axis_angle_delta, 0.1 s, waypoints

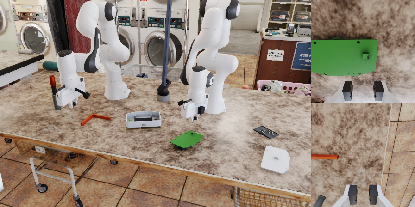R 620 -321 202, 0 0 -100, 100 -2 0, 17. L 426 295 114, 11 -1 -99, -91 41 -10, 30. Camera 1658 477 808, -85 -28 -44, -31 95 0

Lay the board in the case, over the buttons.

right position: -0.1 0.1 0.0; rotation: 0.57 0.70 0.43 0.3
left position: 0.1 0.0 -2.4; rotation: 0.58 0.61 0.54 0.1
